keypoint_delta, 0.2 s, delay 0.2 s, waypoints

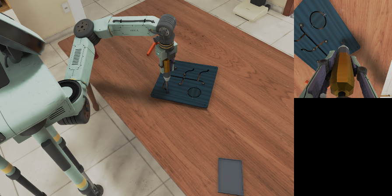R 2 815 874, -5 99 10, -84 1 -54, 33. Base. Camera 1014, -8 76 65, 99 11 0

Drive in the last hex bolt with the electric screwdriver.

R500501500472500482528499518 B500500500
